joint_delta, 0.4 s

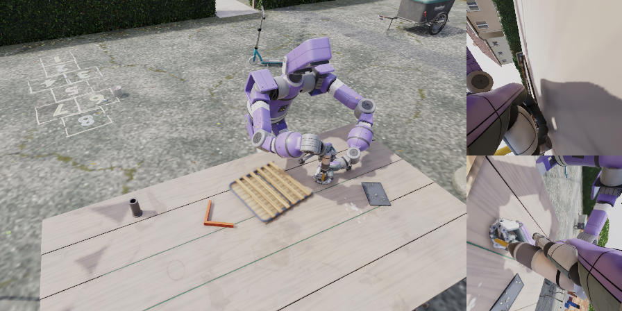R joints 98 26 -28 71 96 -99 -130, 623 -93 192, 54 58 -61, -81 56 -19, 0, tips 70 93 79, 21 43 89, 5 40 76, -13 44 50. L joints 110 24 -107 75 -10 35 4, 564 -99 5, 54 -71 -45, 80 60 0, 0, tips 18 -41 106, 19 -53 107, 7 -44 68, -10 -41 60. Torso joints 304. Base. Camera 1320 -912 1063, -70 31 -64, 42 91 -1

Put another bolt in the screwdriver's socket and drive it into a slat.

R482508503519501503502500t495502502i500498494m500501493r501502497 L498499500500500499499500t501498500i500502499m500500499r500500500
